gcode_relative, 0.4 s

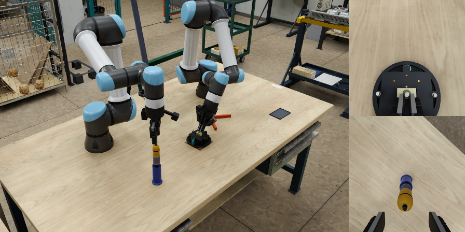R 488 -387 260, 0 1 -100, 64 -77 -1, 59. L 403 -5 89, -2 -46 -89, -100 2 1, 6. Camera 1393 -1133 1067, -62 59 -52, 69 73 0

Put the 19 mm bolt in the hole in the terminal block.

T2 G91 G1 X0.0 Y0.2 Z-2.1 A0.0 B0.0 C0.0 S0.5
